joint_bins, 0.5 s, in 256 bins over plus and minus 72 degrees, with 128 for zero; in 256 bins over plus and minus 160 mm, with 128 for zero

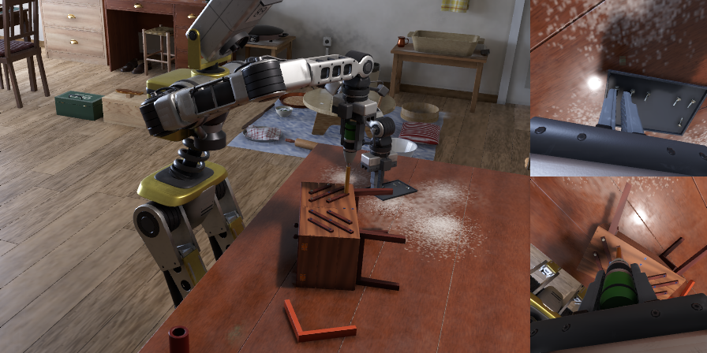R joints 115 -2 -100 72 -62 88 0, 431 73 300, 0 0 -100, 94 -33 0, 37. L joints 66 74 -92 93 -98 66 168, 392 429 19, 0 0 -100, 53 85 0, 9. Torso joints 395. Base. Camera 987 -1352 885, -45 79 -41, 86 50 2

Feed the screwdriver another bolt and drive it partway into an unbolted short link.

129 128 129 126 129 130 127 0 128 128 128 128 128 128 128 22 128 128 128 128
